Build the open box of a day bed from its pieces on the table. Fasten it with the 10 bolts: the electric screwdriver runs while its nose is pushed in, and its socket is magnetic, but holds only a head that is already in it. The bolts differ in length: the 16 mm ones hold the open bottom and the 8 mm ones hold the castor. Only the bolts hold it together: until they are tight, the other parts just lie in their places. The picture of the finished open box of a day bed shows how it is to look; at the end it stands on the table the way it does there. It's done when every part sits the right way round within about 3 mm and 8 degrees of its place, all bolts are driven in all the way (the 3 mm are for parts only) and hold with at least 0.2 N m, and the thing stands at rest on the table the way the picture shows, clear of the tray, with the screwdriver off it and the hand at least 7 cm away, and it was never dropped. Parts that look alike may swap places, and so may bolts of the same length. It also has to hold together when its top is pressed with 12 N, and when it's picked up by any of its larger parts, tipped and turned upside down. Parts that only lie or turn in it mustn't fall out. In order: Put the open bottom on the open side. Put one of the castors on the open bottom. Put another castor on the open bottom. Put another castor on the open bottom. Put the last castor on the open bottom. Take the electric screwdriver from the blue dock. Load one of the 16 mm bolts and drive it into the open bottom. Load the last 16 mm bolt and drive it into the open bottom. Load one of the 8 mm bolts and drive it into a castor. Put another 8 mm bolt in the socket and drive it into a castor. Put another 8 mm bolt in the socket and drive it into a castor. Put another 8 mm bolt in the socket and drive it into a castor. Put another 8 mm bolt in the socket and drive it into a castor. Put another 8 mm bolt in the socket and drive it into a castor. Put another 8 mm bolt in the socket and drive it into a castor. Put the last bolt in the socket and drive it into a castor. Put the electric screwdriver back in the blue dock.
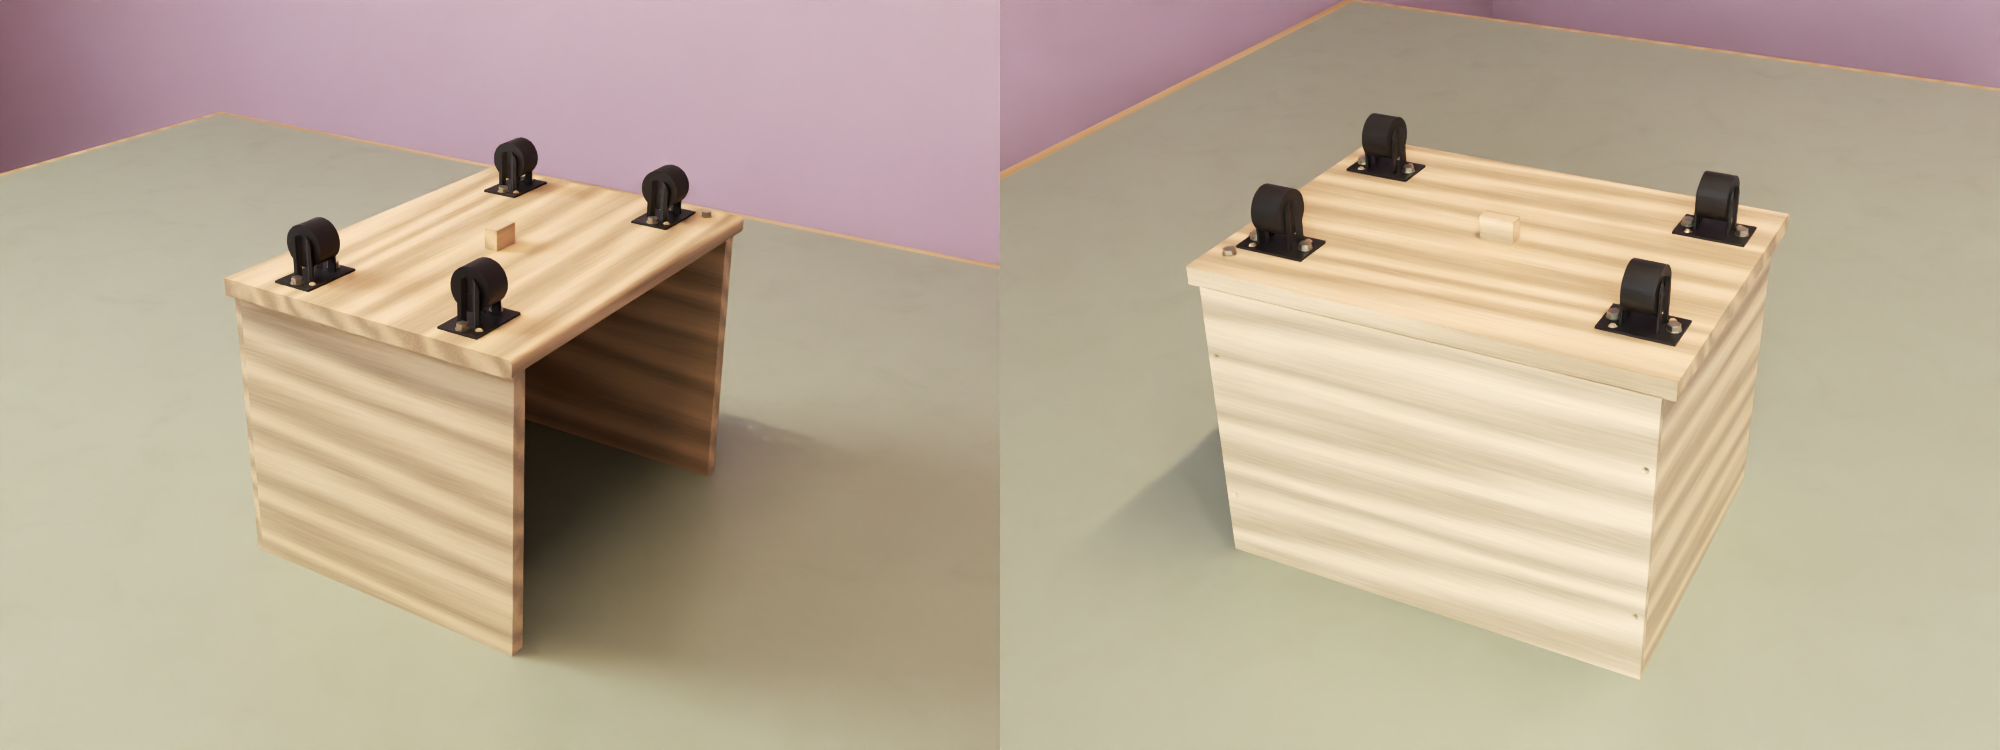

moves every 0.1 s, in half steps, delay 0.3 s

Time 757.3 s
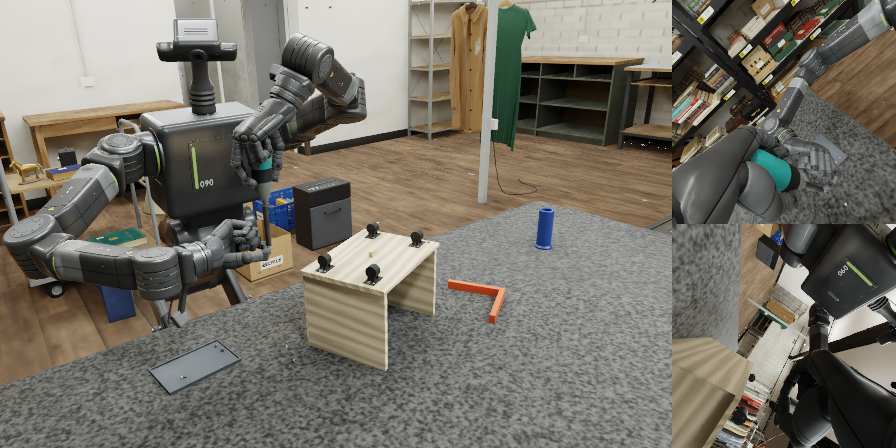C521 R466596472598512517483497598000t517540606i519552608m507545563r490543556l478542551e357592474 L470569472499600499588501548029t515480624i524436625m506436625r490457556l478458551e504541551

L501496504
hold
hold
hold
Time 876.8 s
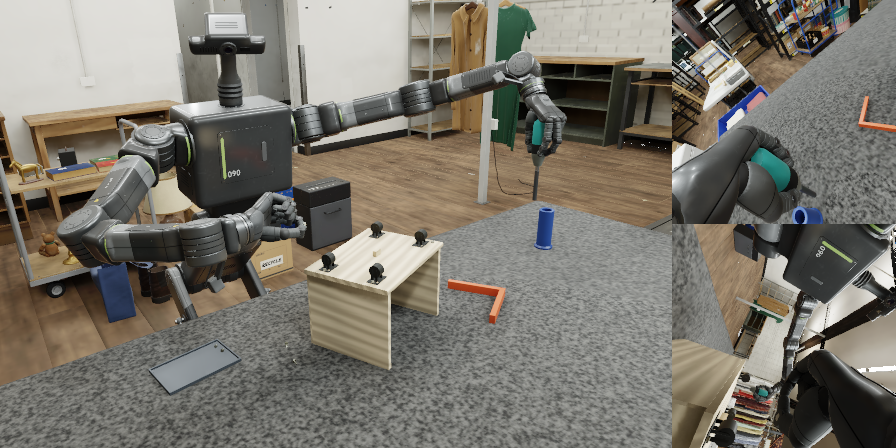C521 R485590484595524519485482597000t517539607i519551608m506545563r490543556l478542551e377593487 L628587580492600494458502591028t515479624i524438625m506434625r490457556l478458551e559553635

hold
Lt502474493
hold
hold
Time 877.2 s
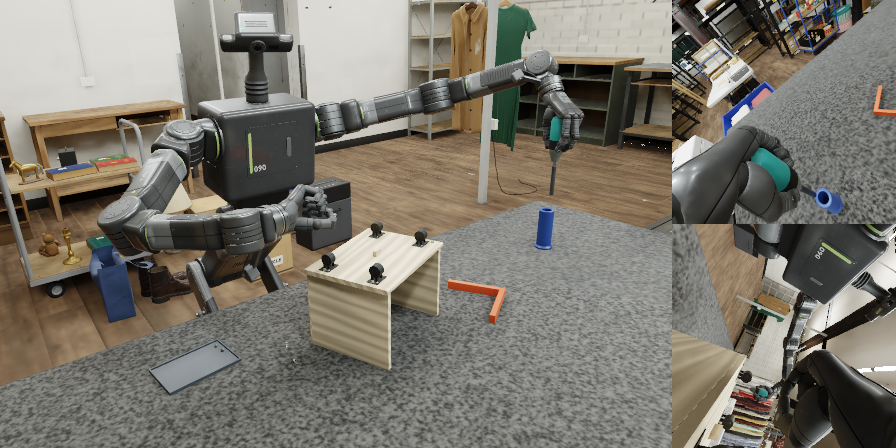C521 R498590493595524519485483597000t517539607i519551608m506545563r490543556l478542551e389593496 L641587588492600494458502591028t515479624i524438625m506434625r490457556l478458551e571553644

Li499507498
hold
hold
hold
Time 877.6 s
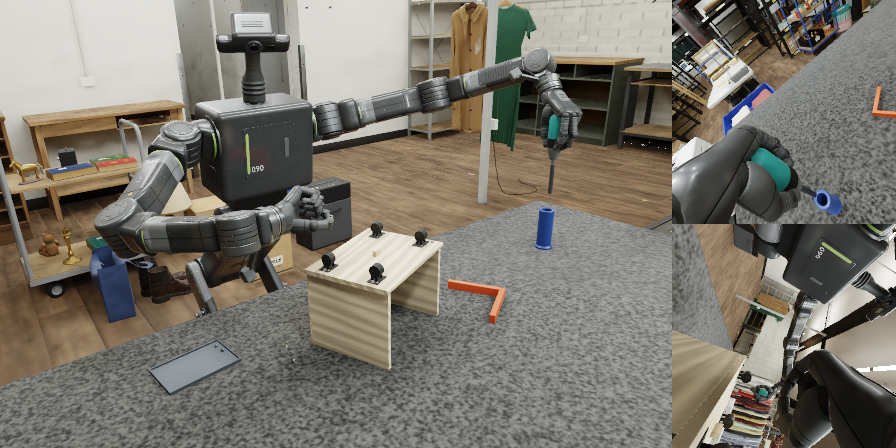C521 R496590492595523519485482597000t517539607i519551608m506545563r490543556l478542551e389593496 L639585587493600494458502591028t515479624i524438625m506434625r490457556l478458551e571553643

hold
hold
Lt501474492
hold
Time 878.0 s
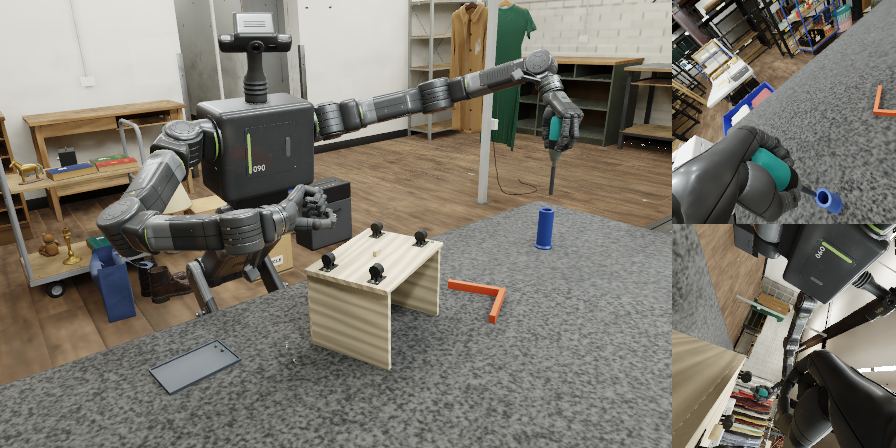C521 R497590492595524519485482597000t517539607i519551608m506545563r490543556l478542551e390593496 L640586587493600494458502591028t515479624i524438625m506434625r490457556l478458551e571553643

hold
hold
L496490501
L496478501
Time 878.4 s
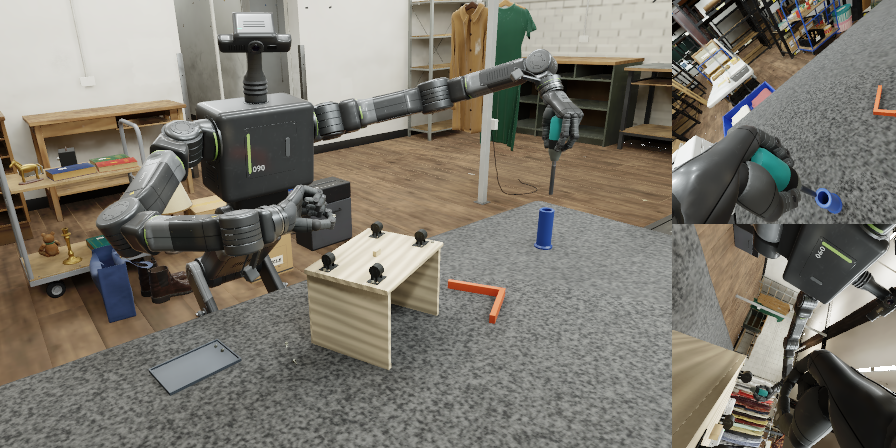C521 R497590492595524519485482597000t517539607i519551608m506545563r490543556l478542551e390593496 L640586587493600494458502591028t515479624i524438625m506434625r490457556l478458551e571553643

L496466501
L494462501
hold
L497512503
L497546505
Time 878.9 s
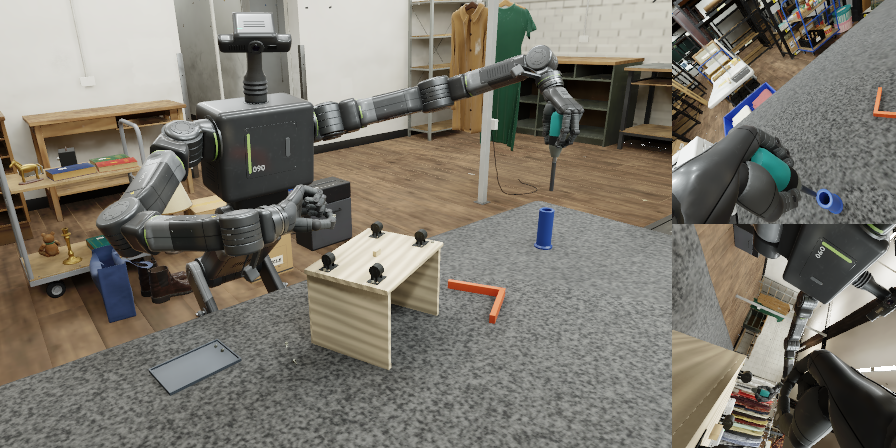C521 R497590492595524519485482597000t517539607i519551608m506545563r490543556l478542551e390593496 L640583588493600494458502591028t515479624i524438625m506434625r490457556l478458551e571552642

L497560505t500475492
L496548501
L496530499
L496514499
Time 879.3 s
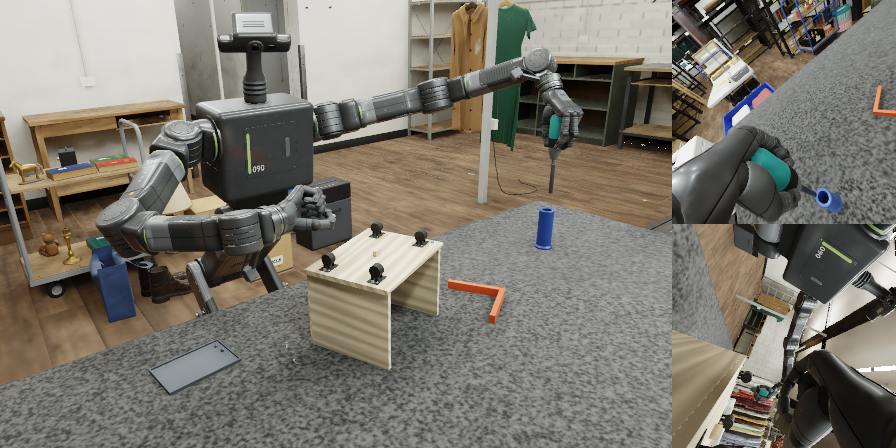C521 R497590492595524519485482597000t517539607i519551608m506545563r490543556l478542551e390593496 L640587588493600494458502591028t515479624i524438625m506434625r490457556l478458551e571553643

L494502499
hold
hold
hold
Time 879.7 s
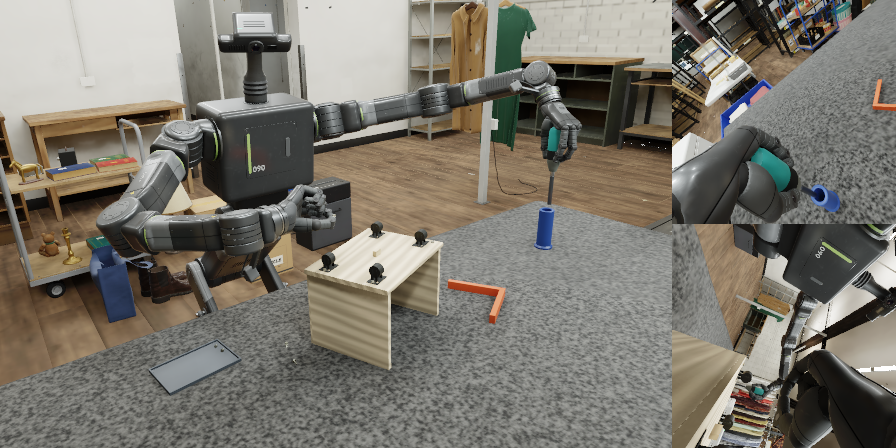C521 R497590492595524519485482597000t517539607i519551608m506545563r490543556l478542551e390593496 L640594588493600494458502591028t515479624i524438625m506434625r490457556l478458551e572557646

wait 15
L496498501
L492508500
L490522500498500500500
L490536500
L494544501
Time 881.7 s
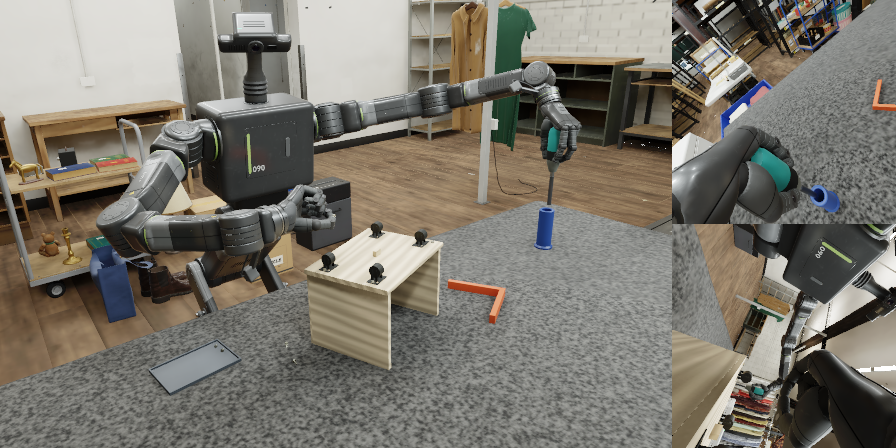C521 R497590492595524519485482597000t517539607i519551608m506545563r490543556l478542551e390593496 L639594588493600494458502591028t515479624i524438625m506434625r490457556l478458551e572557647

L496548501
L496548501500500500500
L496548501e501512504
L496546501
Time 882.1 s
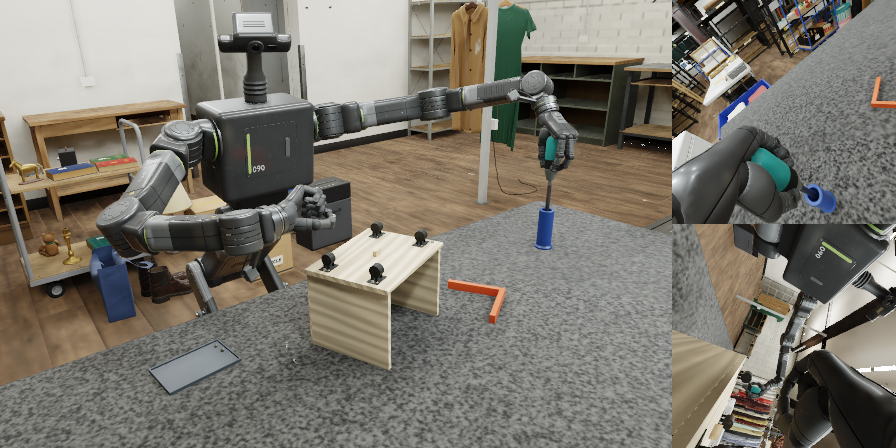C521 R497590492595524519485482597000t517539607i519551608m506545563r490543556l478542551e390593496 L638601588492599493458503591028t515479624i524438625m506434625r490457556l478458551e572560650

L498544500
L498542502
L498534500
L498524500
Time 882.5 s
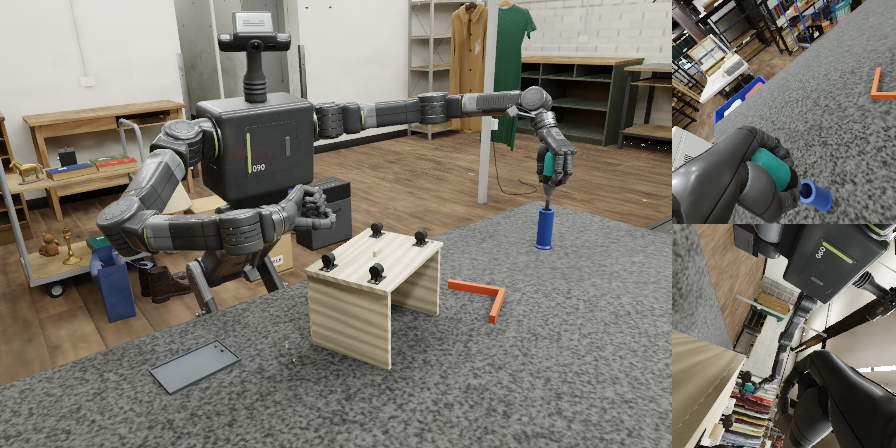C521 R497589492595524519485482597000t517539607i519551608m506545563r490543556l478542551e390592496 L638611587492599494458502591028t515479624i524438625m506434625r490457556l478458551e571563651

L496518501
L496514501
L496512501
L496508501
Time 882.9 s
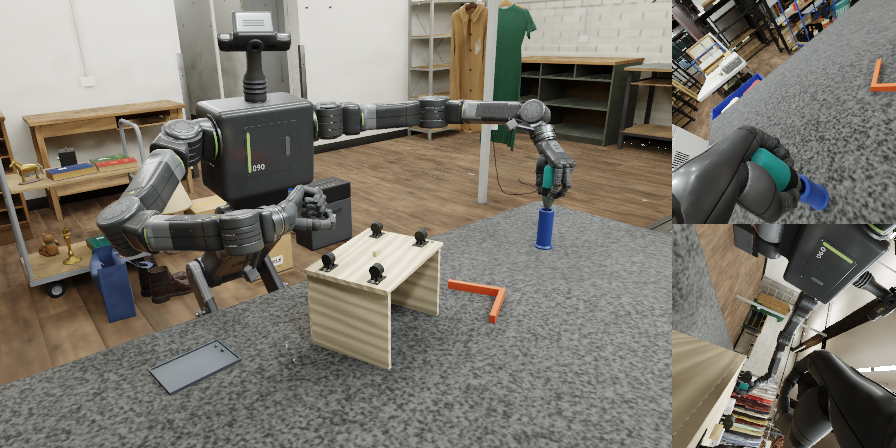C521 R497590492595524519485482597000t517539607i519551608m506545563r490543556l478542551e390592496 L638619587492599494458502591028t515479624i524438625m506434625r490457556l478458551e571566651

L498502500
hold
hold
hold
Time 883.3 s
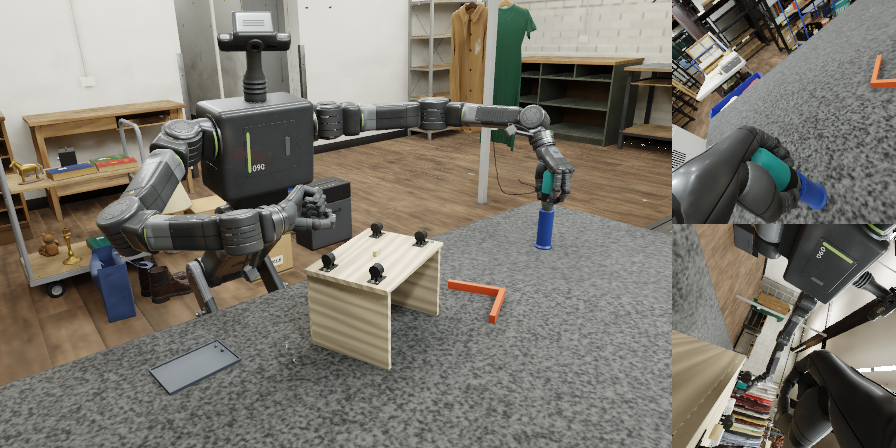C521 R497590492595524519485482597000t517539607i519551608m506545563r490543556l478542551e390592496 L638622588492599493458503591028t515479624i524438625m506434625r490457556l478458551e571567651

hold
L496496499t501479494i499505498m500513494
Lt500492498i500502499m500505498
Lt500501500i500499500m500499500
Lt500501500
Lt500501500i500498500m500498500
Lt500501500i500497500m500498500
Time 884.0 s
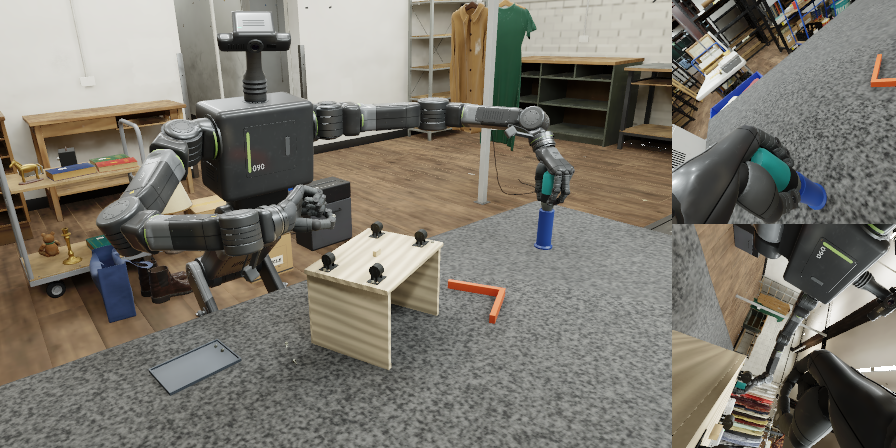C521 R497590492595524519485482597000t517539607i519551608m506545563r490543556l478542551e390592496 L638623587492599493458503591029t515480624i524438625m506434625r490457556l478458551e571567651

Lt500504500i500494500m500494500r500500501l500500501
Lt500509500i500485500m500490500r500502503l500502504
Lt500512500i500481500m500485500r500501503l500501503
Lt500508500r500502506l501502505
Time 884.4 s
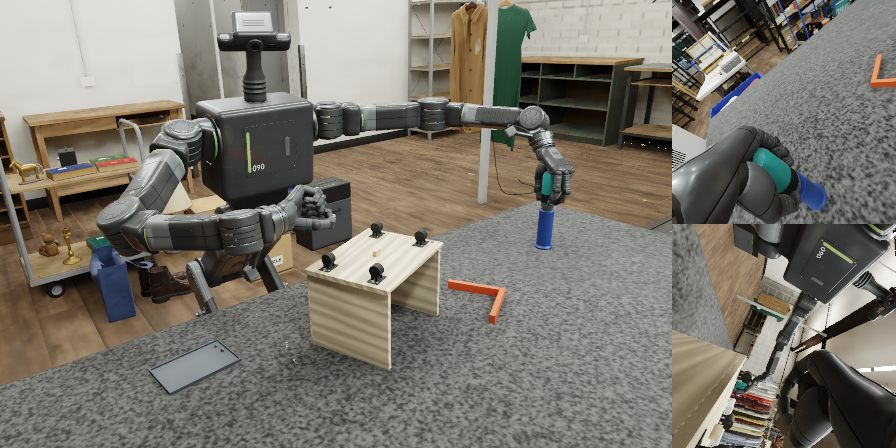C521 R497590492595524519485482597000t517539607i519551608m506545563r490543556l478542551e390592496 L638623587492599493458503591033t515482624i524436625m506432625r490457556l478458551e571567651

Lt500502500m500493500r500500504l501500503
Lr500500504l500500503
Lr500500503l500500502
Lr500500503
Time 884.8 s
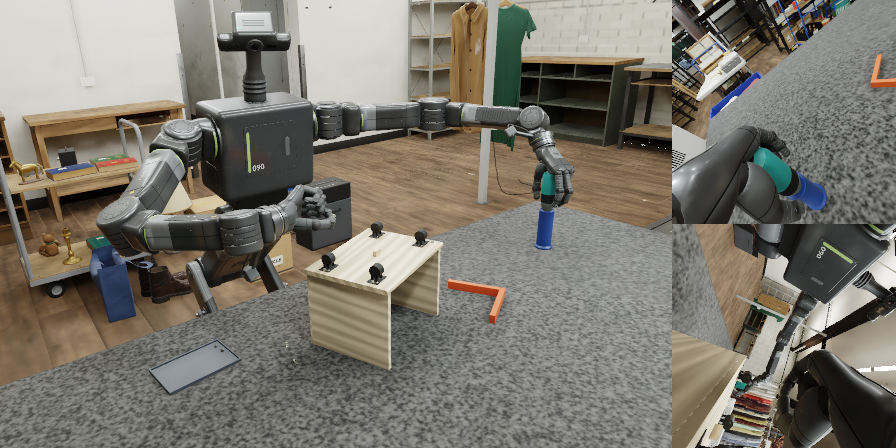C521 R497590492595524519485482597000t517539607i519551608m506545563r490543556l478542551e390592496 L638623587492599493458503591061t515493624i524417625m506417625r490459560l478460555e571567651

L498496500r500501504l501501502
L498484500
L498468500r500501503
L498448500r500500501
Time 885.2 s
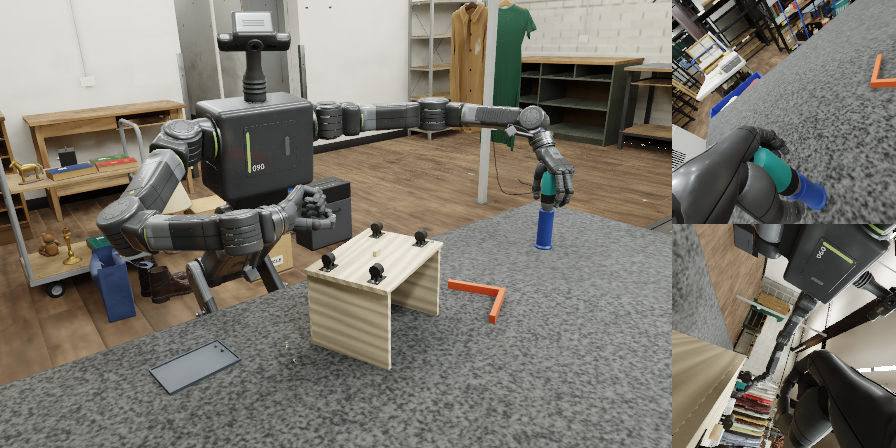C521 R497590492595524519485482597000t517539607i519551608m506545563r490543556l478542551e390592496 L638623587492599493458503591062t515492624i524415625m506415625r490459564l478460558e571567651

L498434502r500500499
L498428500
L498428500e502470489
L496428501r500500499
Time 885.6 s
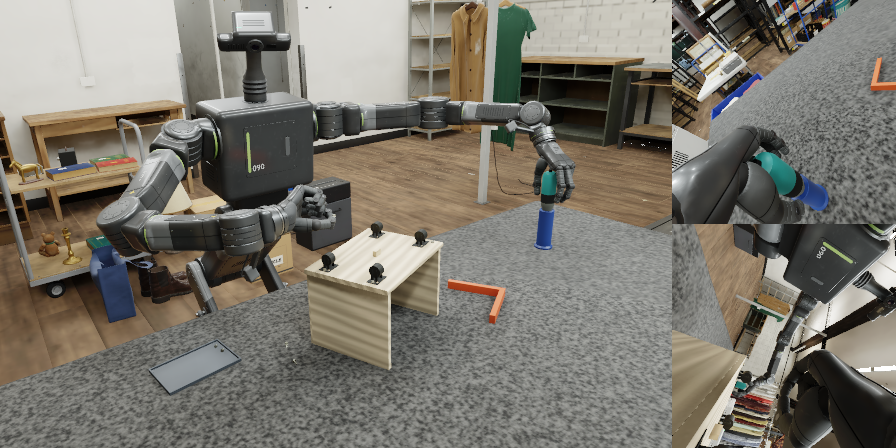C521 R497590492595524519485482597000t517539607i519551608m506545563r490543556l478542551e390592496 L638618587492599494458503591062t515492624i524415625m506415625r490460568l479461559e572566651

L497428503
L496436501
L496450499
L498468498
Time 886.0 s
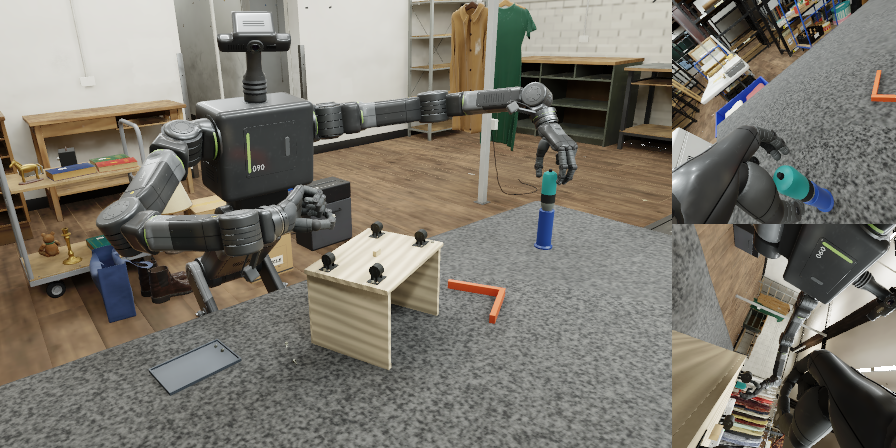C521 R497590492595524519485482597000t517539607i519551608m506545563r490543556l478542551e390592496 L639605588492599493458503591062t515492624i524415625m506415625r490460567l479461559e572561650

hold
hold
hold
hold
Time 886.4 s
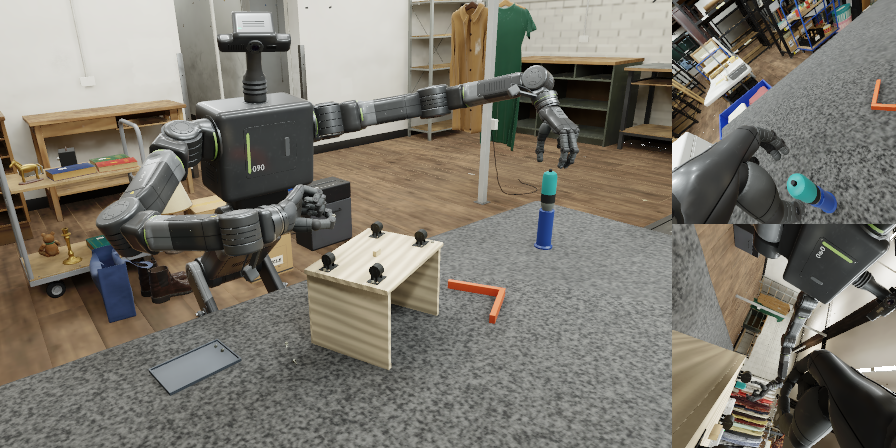C521 R497590492595524519485482597000t517539607i519551608m506545563r490543556l478542551e390592496 L638596587492599493458503591062t515492624i524415625m506415625r490460566l479461559e572558648

hold
Rt503515490
hold
hold
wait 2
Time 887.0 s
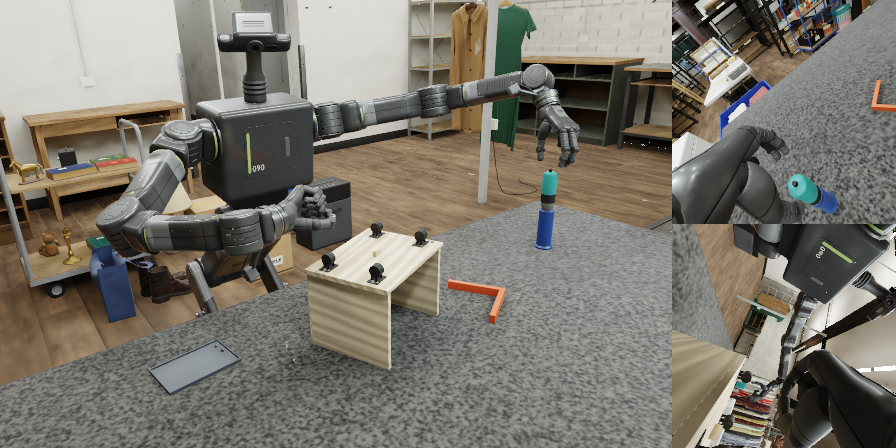C521 R497590492595524519485482597000t518539607i519551608m506545563r490543556l478542551e390592496 L638595587492599493458503591062t515492624i524415625m506415625r490460566l479461559e572558648

hold
L496496501
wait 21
L496498501
L497504503503500493500
L497514505505500487500
L497530507508500482500
L495546505507500484500
L497558505504500489500
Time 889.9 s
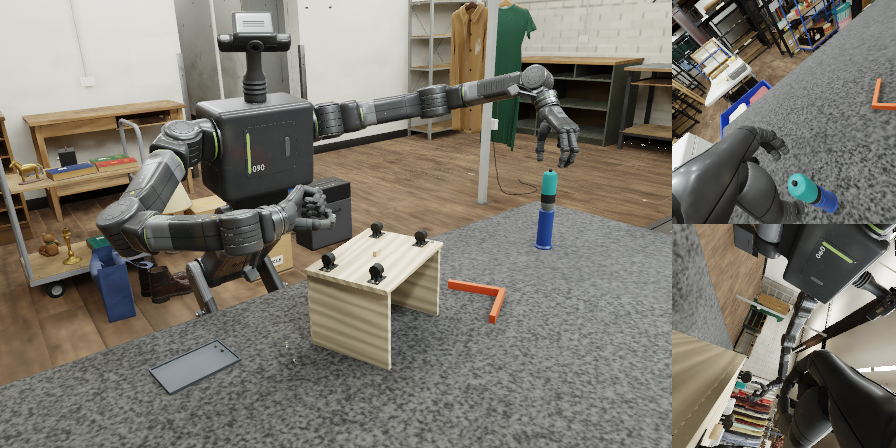C521 R497590492595524519485482597000t518539607i519551608m506545563r490543556l478542551e390592496 L639596588495600495458503591062t515492624i524415625m506415625r490460566l479461559e572558649

L498564502
L500564500
L498560498
L498548500
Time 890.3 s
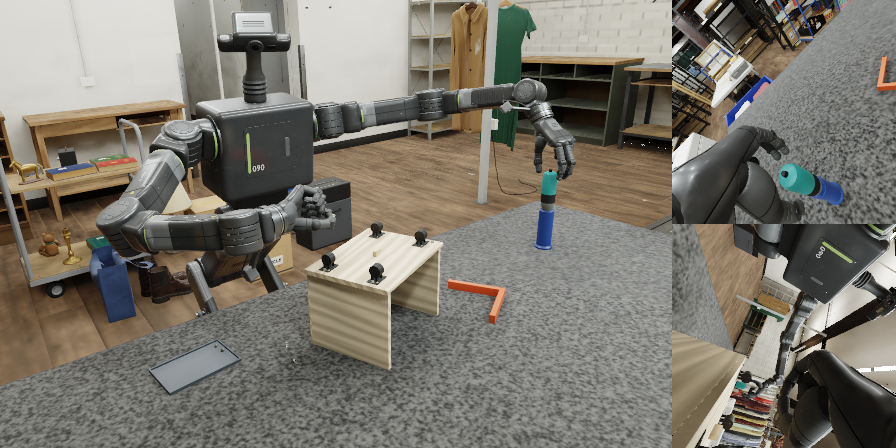C521 R497590492595524519485482597000t518539607i519551608m506545563r490543556l478542551e390592496 L640605589504600498458503591062t515492624i524415625m506415625r490460566l479461559e571561654

L498534500
L498524500
L496518501
hold
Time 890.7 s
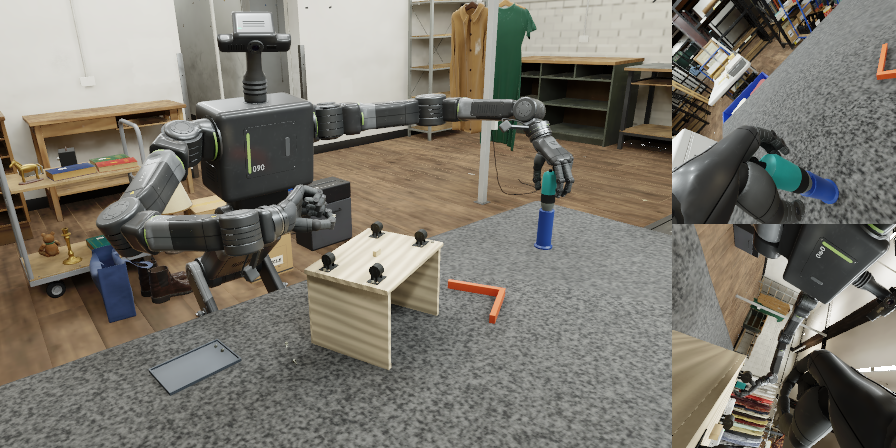C521 R497590492595524519485482597000t518539607i519551608m506545563r490543556l478542551e390592496 L640617589504600498458503591062t515492624i524415625m506415625r490460566l479461559e571565655

L498502500
Le502492498
hold
hold
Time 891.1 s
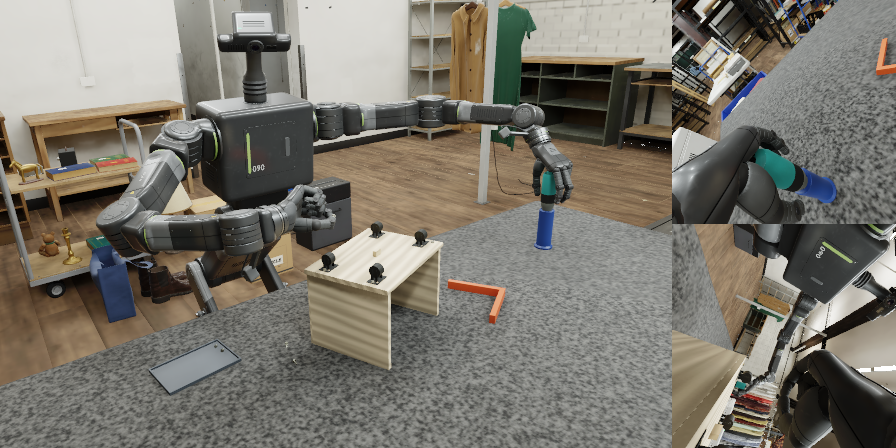C521 R497590492595524519485482597000t518539607i519551608m506545563r490543556l478542551e390592496 L640620589504600498458503591062t515492624i524415625m506415625r490460566l479461559e571566656

hold
L497496503
hold
hold
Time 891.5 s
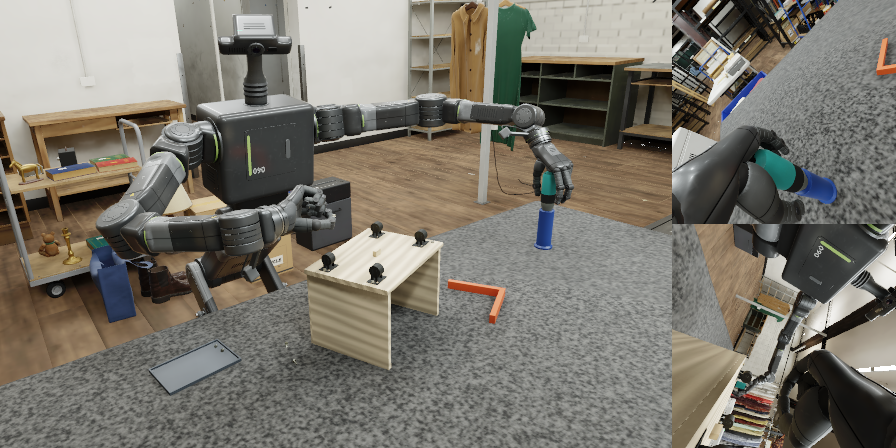C521 R497589492595524519485482597000t518539607i519551608m506545563r490543556l478542551e390593495 L640620589504600498458503591062t515492624i524415625m506415625r490460566l479461559e571565656

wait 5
L498500500
L496502501
L496504501
L496504501
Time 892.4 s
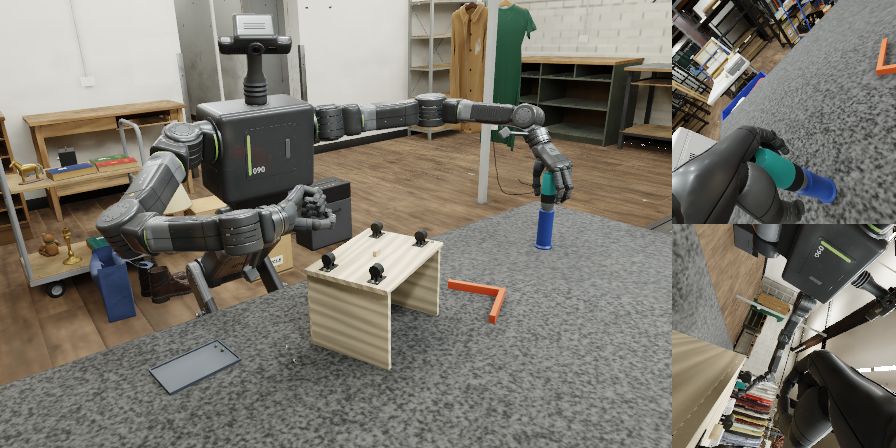C521 R497590492595524519485482597000t518539607i519551608m506545563r490543556l478542551e390593495 L640620589504600498458503591062t515492624i524415625m506415625r490460566l479461559e571565656

L498504500
L498504500
L498504500
L498504500
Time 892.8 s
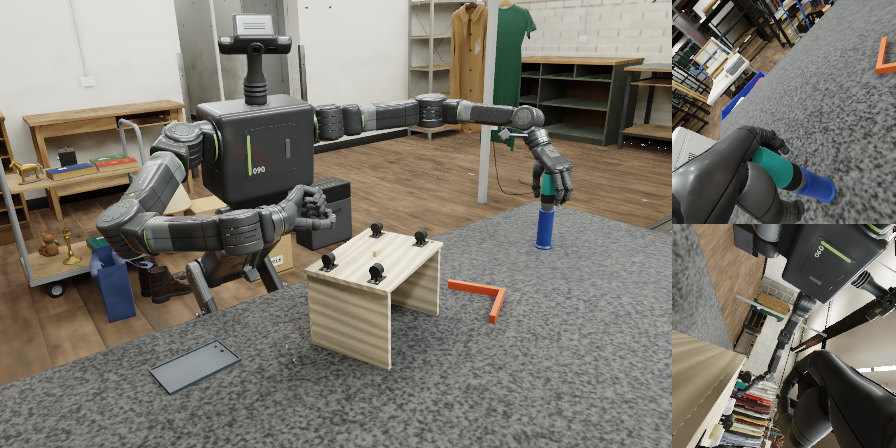C521 R497590492595524519485482597000t518539607i519551608m506545563r490543556l478542551e390593495 L640622589504600498458503591062t515492624i524415625m506415625r490460566l479461559e571565656

L498504500
L498496500
hold
hold
L496498501
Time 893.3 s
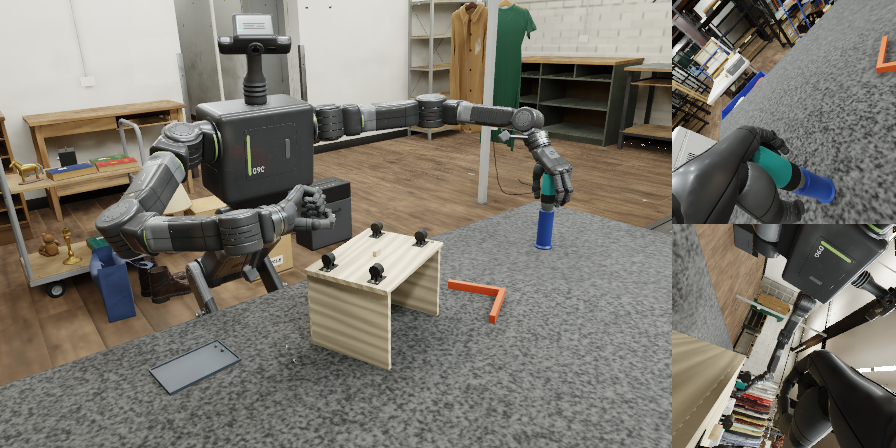C521 R497590492595524519485482597000t518539607i519551608m506545563r490543556l478542551e390593495 L640622589504600498458504591062t515492624i524415625m506415625r490460566l479461559e571566656

hold
hold
Lt500496500i499503500m500503500
Lt500494500i499505500m500505500
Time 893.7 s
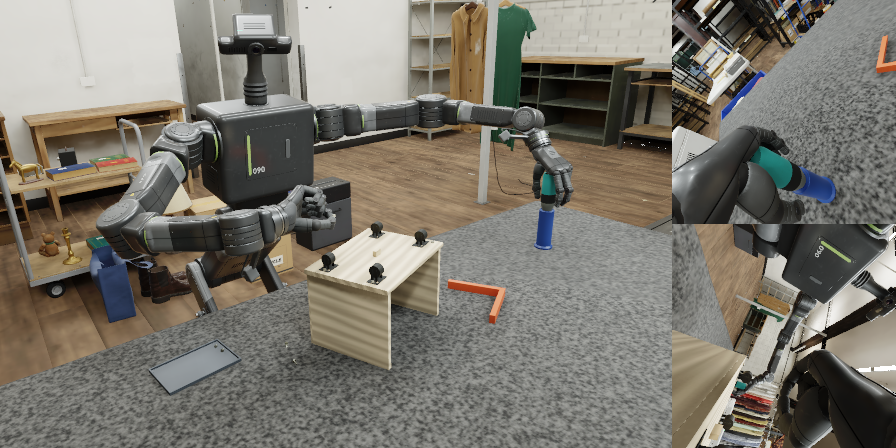C521 R497590492595524519485482597000t518539607i519551608m506545563r490543556l478542551e390593495 L640622589504600498458503591062t515492624i524415625m506415625r490460566l479461559e571566656

Li500505500m500505500
Lt500495500i500505500m500505500
Lt500496500i500505500m500505500
Lt500496500i500505500m500505500
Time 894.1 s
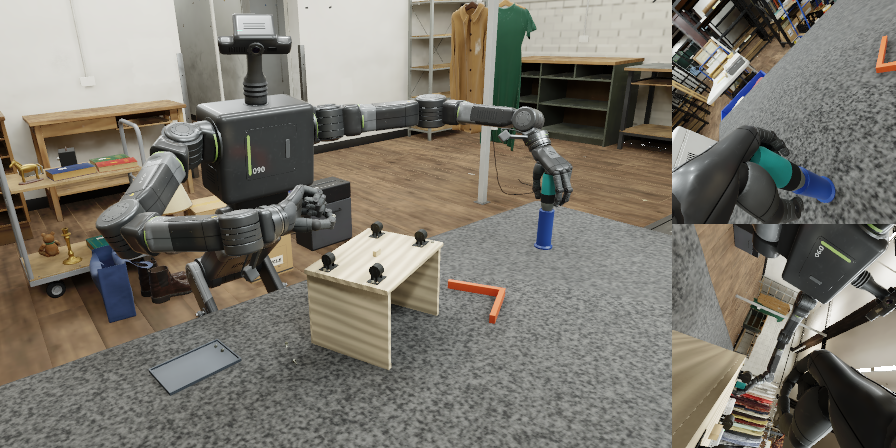C521 R497590492595524519485482597000t518539607i519551608m506545563r490543556l478542551e390593495 L640622589504600498458503591054t515488624i523419625m506418625r490460566l479461559e571566656

Lt500496500i500505500m500505500
Lt500496500i500505500m500505500
Li500505500m500505500
Lt500497500i500505500m500505500
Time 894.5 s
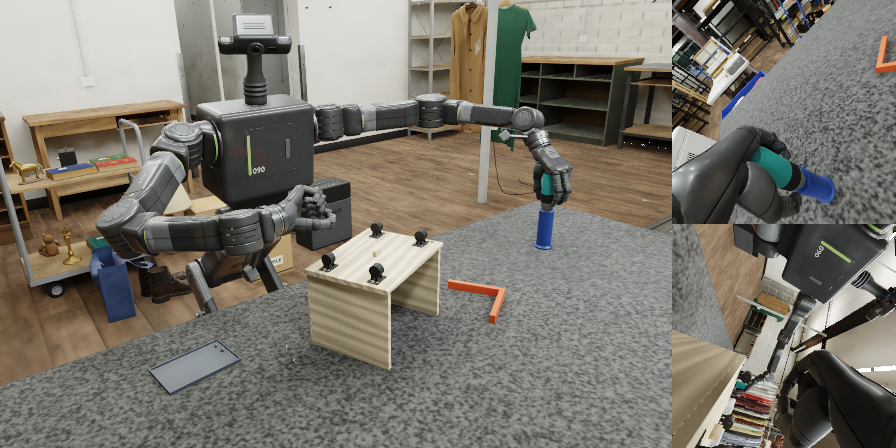C521 R497590492595524519485482597000t518539607i519551608m506545563r490543556l478542551e390593495 L640622589504600498458503591044t515483624i524425625m506424625r490460566l479461559e571566656

Lt500497500i500505500m500505500
Lt500496500i500501500m500505500
Li500502499m500502499
Lt501486497i499507498m500506497r500500498l500500498
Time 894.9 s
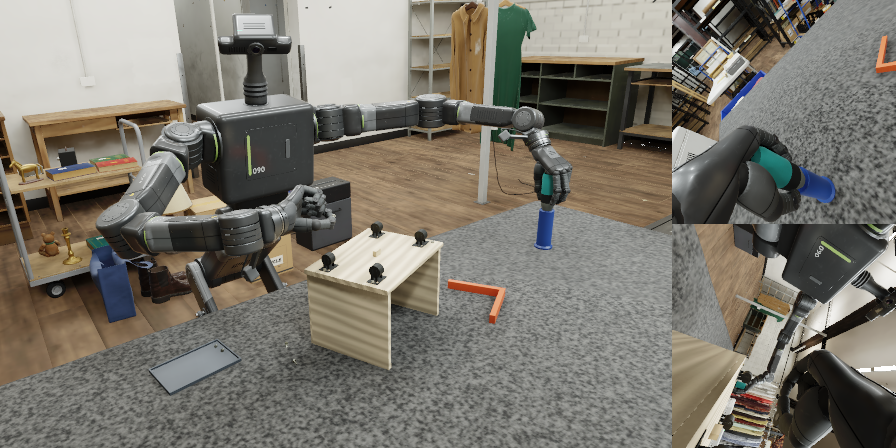C521 R497590492595524519485482597000t518539607i519551608m506545563r490543556l478542551e390593495 L640622589504600498458503591034t515479624i524431626m506431626r490460566l479461559e571566656

Lt502477494i498512497m500511496r500500497
Lt502474492i498514496m499513495r500500497l501500497
Lt502474492i498515496m499514495r500500497
Lr500500497l501499497
Lr500500497
Lr500500497l500500498
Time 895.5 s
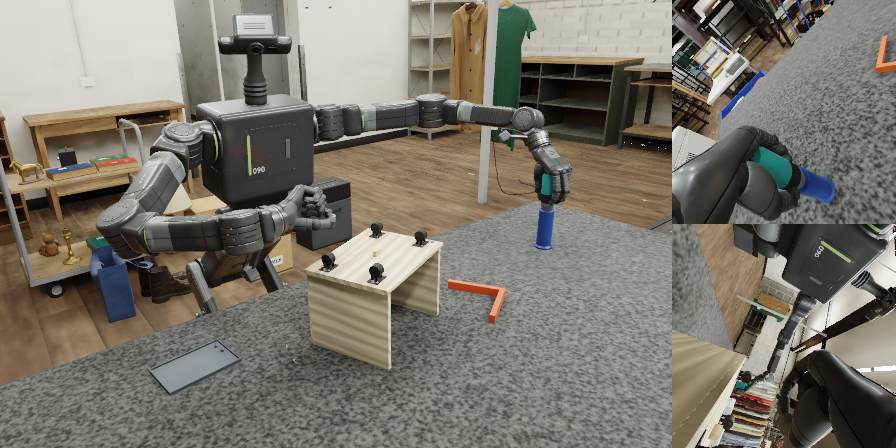C521 R497590492595524519485482597000t518539607i519551608m506545563r490543556l478542551e390593495 L640622589504600498458503591030t515477624i523432625m506432625r490460563l479461557e571566656

Lr500499497l500500498
Ll500500498
Lr500499498l500499498
Lr500499498
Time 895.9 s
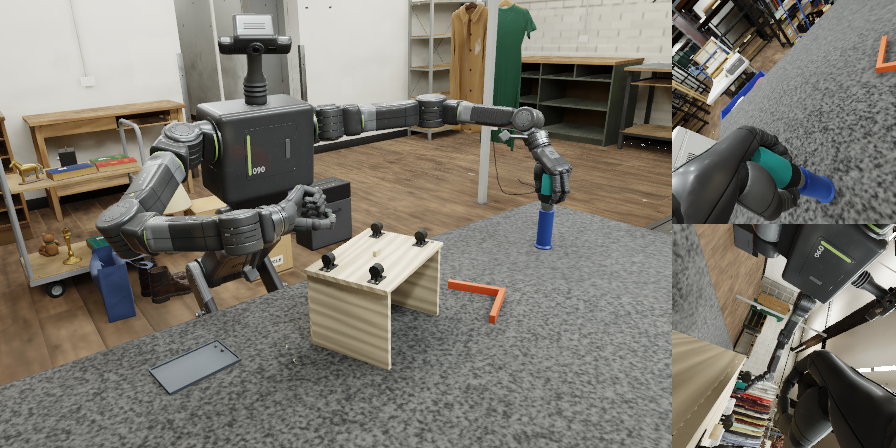C521 R497590492595524519485482597000t518539607i519551608m506545563r490543556l478542551e390593495 L640622589504600498458503591030t515477624i523432625m506433625r490460560l479460554e571566656

Ll500499499
Lr500499499l500499499
hold
Lr499499499
Lr499499499
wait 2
Lm500512495
Lt502474492
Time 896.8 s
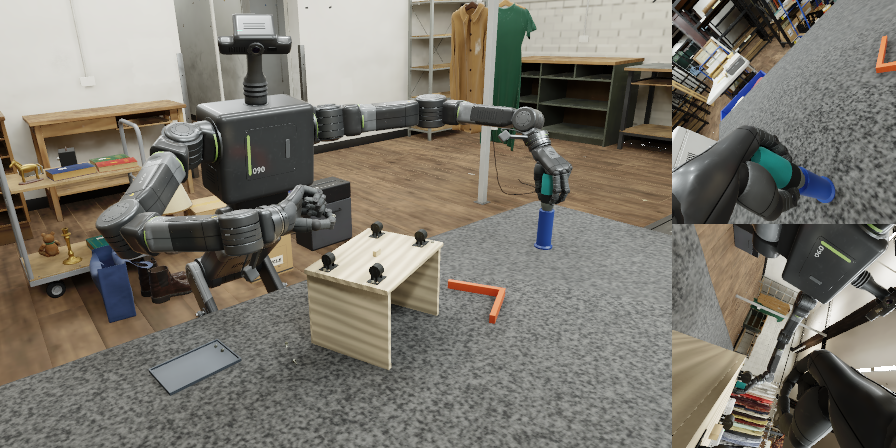C521 R497590492595524519485482597000t518539607i519551608m506545563r490543556l478542551e390593495 L640622589504600498458503591030t515477624i523432625m506433625r490457556l478459551e571566656

L498492500
L498478500
L498454500
L496416499
L496388499
L495370497
L491372496
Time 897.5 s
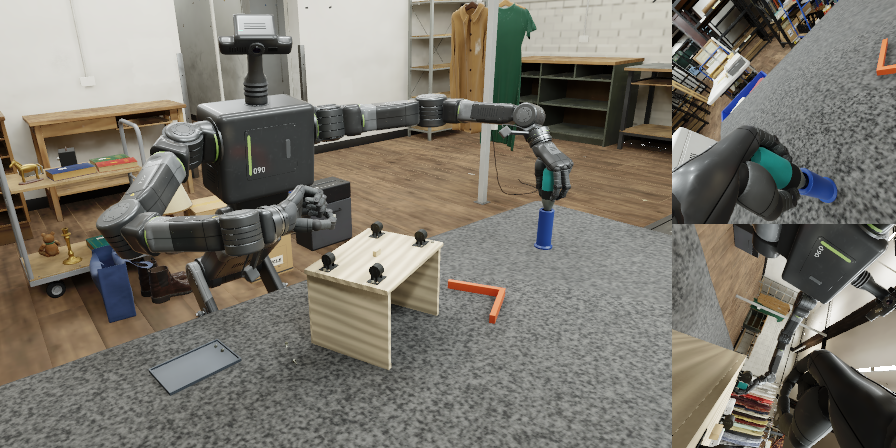C521 R497590492595524519485482597000t518539607i519551608m506545563r490543556l478542551e390593495 L640618589504600498458503591030t514477624i523432625m506433625r490457556l478459551e571565656

L475390487500502500500e500462482
L455412475500506500500
L432436460500510500500m500512496
L412456448502512500500
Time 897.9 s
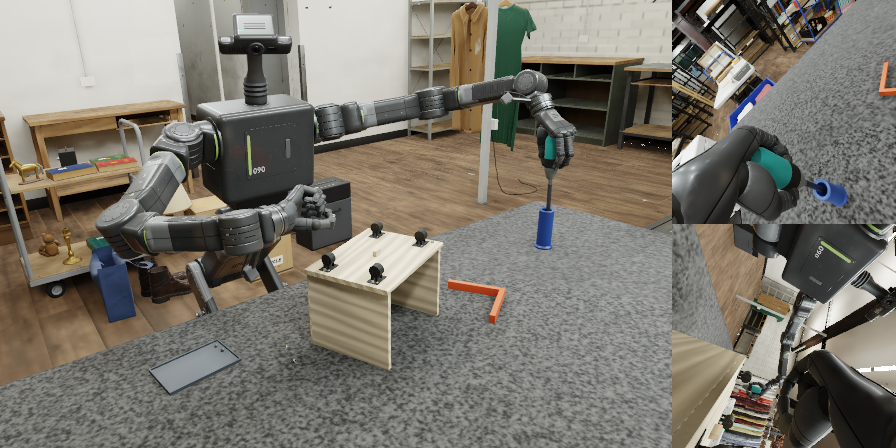C521 R497590492595524519485482597000t518539607i519551608m506545563r490543556l478542551e389593495 L639595589504600498458503591030t514477624i523433625m506433625r490457556l478459551e571559654

L402464440500512502500
L402464438500512502500e499484494
Re501506496 L402462438500512502500
L400458437500512500500e499476480
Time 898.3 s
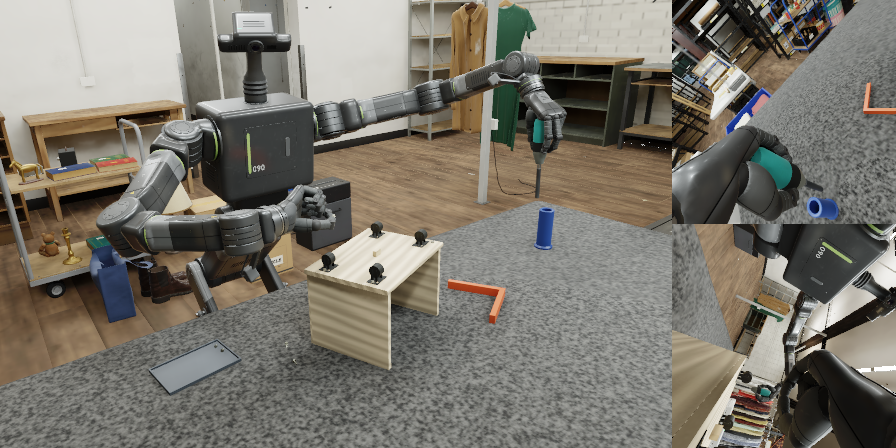C521 R497590492595524519485482597000t518539607i519551608m506545563r490543556l478542551e390593496 L627584580504600498464503593030t514477624i523433625m506432625r490457556l478459551e570555653

L400464439500512502500
L404458440498512500500
L405470442500514502500t504474492
L406470439500514502500e499476461
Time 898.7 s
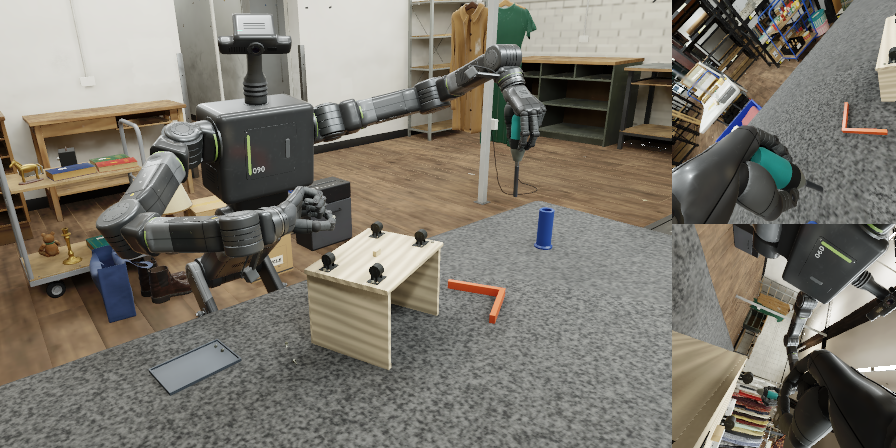C521 R497590492595524519485482597000t518539607i519551608m506545563r490543556l478542551e390593495 L609579568503600499471502596030t514477624i523433625m506432625r490457556l478459551e570554651

Re502506498 L401466436500514502500
L400464439498512500500e494468454
L401466442500512500500
L401460442498512500500
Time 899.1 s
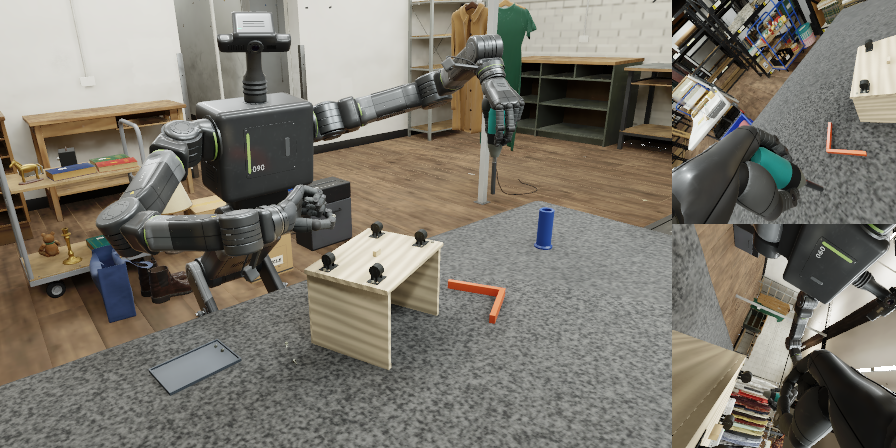C521 R497590492595524519485482597000t518539607i519551608m506545563r490543556l478542551e390592496 L592573557502600498480502598030t515477624i523433625m506433625r490457556l478459551e570549645

L403460444500512502500
L405464444500512502500e484464440
L406464439500512502500
L406464439498512500500
